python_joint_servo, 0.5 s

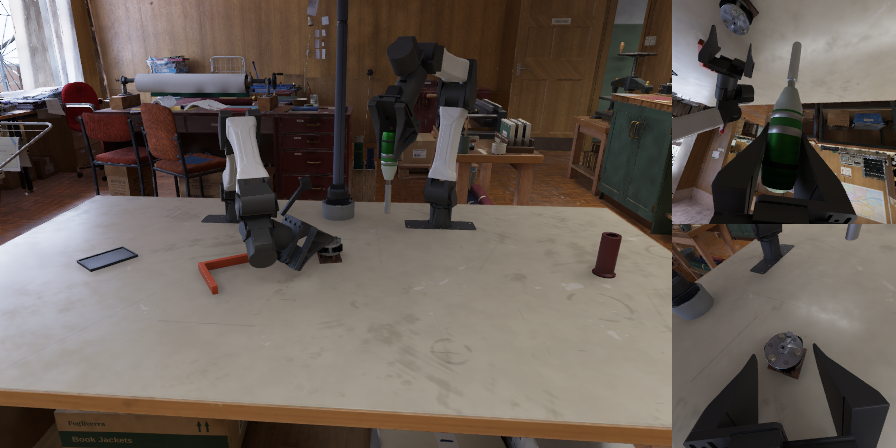R joints 22 47 78 81 37 59, 336 -14 72, -55 64 -54, 76 65 1, 72. L joints 30 -15 94 55 89 -1, 343 136 263, 62 -37 -69, 51 86 0, 36. Camera 1361 104 476, -94 -8 -35, -8 100 0
right.servo_j([0.392, 0.820, 1.364, 1.406, 0.639, 1.024])
right.gripper.move(0.072)
left.servo_j([0.521, -0.259, 1.645, 0.953, 1.560, -0.017])
left.gripper.move(0.036)

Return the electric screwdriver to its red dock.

right.servo_j([0.280, 0.707, 1.313, 1.479, 0.638, 1.028])
left.servo_j([0.222, -0.366, 1.669, 1.036, 1.566, -0.011])
left.gripper.move(0.026)
